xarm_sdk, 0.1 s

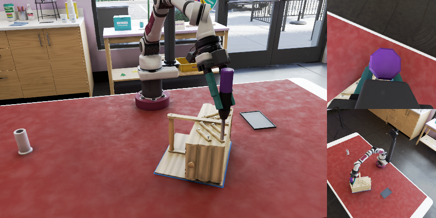R 603 116 266, 47 17 -86, 33 -94 0, 31. Camera 1202 -152 570, -88 15 -45, 18 98 -2
arm.set_servo_cartesian([602.8, 115.7, 265.8, 180.0, -30.2, 19.4])
arm.set_gripper_position(334)

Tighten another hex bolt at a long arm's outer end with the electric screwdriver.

arm.set_servo_cartesian([602.8, 115.7, 270.3, 179.9, -30.0, 19.3])
arm.set_gripper_position(0)
